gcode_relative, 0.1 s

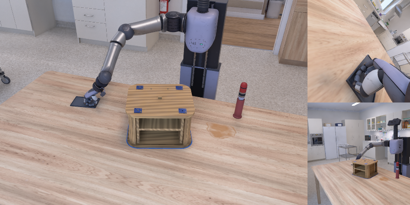R 504 -500 3, -2 5 -100, 29 -95 -5, 0, tips 15 34 90, 16 45 91, 6 37 53, -9 36 47. Base. Camera 1632 247 912, -79 -26 -56, -32 95 1

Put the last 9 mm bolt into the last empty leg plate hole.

G91 G1 X-0.1 Y0.0 Z1.4
